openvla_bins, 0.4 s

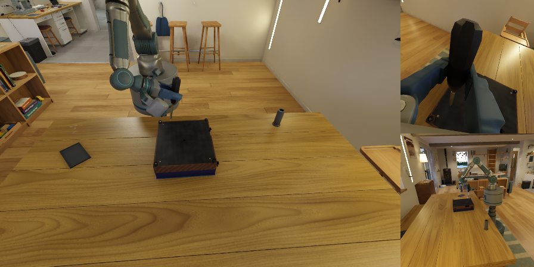R -99 -169 837, 79 13 60, 37 68 -64, 31. Base. Camera 1467, 2 -75 -67

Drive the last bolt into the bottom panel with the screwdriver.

187 123 136 127 168 134 1 128 128 128
